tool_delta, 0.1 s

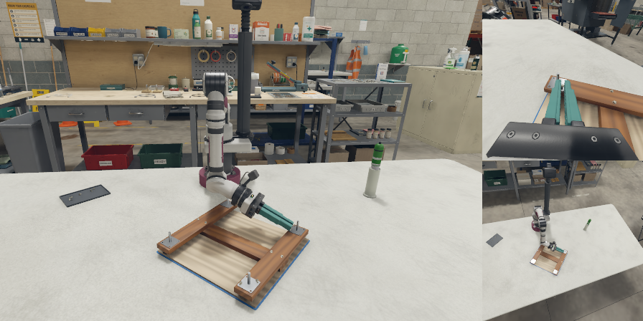R 142 463 698, 86 37 -35, -39 1 -92, 6. Camera 1278, 1 36 93, 100 -2 0

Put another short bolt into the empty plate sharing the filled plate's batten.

R497499502500500500494
